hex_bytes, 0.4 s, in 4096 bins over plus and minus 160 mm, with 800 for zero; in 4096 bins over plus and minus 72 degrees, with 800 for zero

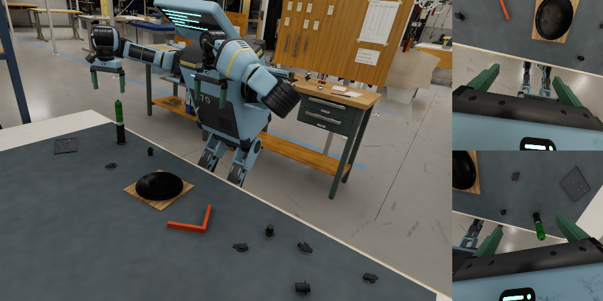R -469 379 1199, 0 100 0, -99 0 14, 110. L -30 332 1010, 1 100 0, -78 1 62, 110. Base. Camera 1466, 4 47 88, 100 -10 0

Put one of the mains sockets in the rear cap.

8008008008008008000008008008008008008000008009A3800
